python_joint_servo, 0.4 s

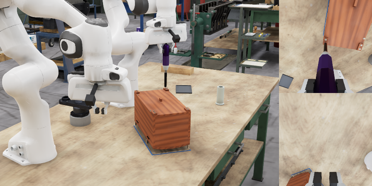R joints 4 -26 -18 149 -9 56 66, 440 -460 299, 0 0 -100, -96 -29 0, 11. L joints 28 -37 1 149 1 67 -188, 368 185 362, 2 -1 -100, -60 -80 0, 29. Camera 1131 -1455 757, -46 83 -32, 88 48 -1
right.servo_j([0.067, -0.458, -0.315, 2.604, -0.164, 0.983, 1.146])
right.gripper.move(0.011)
left.servo_j([0.493, -0.647, 0.020, 2.605, 0.015, 1.162, -3.283])
left.gripper.move(0.029)

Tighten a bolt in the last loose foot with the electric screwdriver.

left.servo_j([0.492, -0.647, 0.014, 2.610, 0.016, 1.155, -3.288])
left.gripper.move(0.018)
